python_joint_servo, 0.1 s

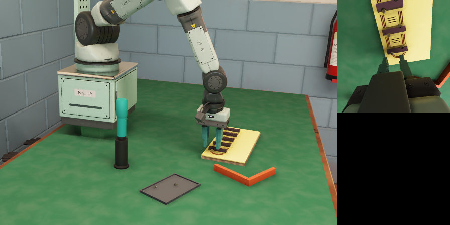R joints 35 57 24 110 -35 21 -70, 434 -122 48, 2 14 -99, 99 -13 1, 32. Camera 577 -1386 552, -21 93 -31, 97 24 4
arm.servo_j([0.603, 0.988, 0.413, 1.914, -0.606, 0.371, -1.228])
arm.gripper.move(0.032)

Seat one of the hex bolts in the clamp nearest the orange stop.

arm.servo_j([0.602, 1.003, 0.408, 1.903, -0.608, 0.375, -1.232])
